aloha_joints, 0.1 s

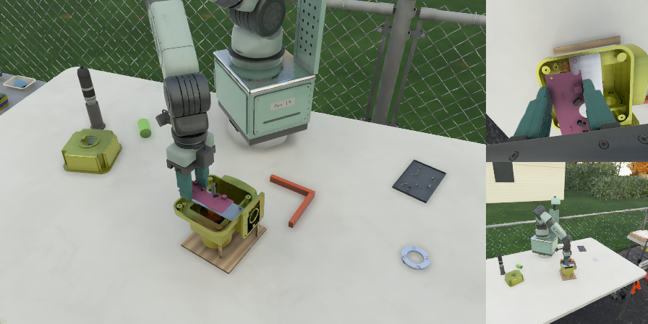R joints -18 50 46 100 132 -49 145, 334 351 184, 3 2 -100, -86 -50 -3, 41. Camera 514 995 810, -32 -69 -65, -91 42 0
[-0.306, 0.874, 0.801, 1.749, 2.310, -0.856, 2.535, 0.44]

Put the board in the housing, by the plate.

[-0.329, 0.916, 0.766, 1.757, 2.264, -0.809, 2.570, 0.39]
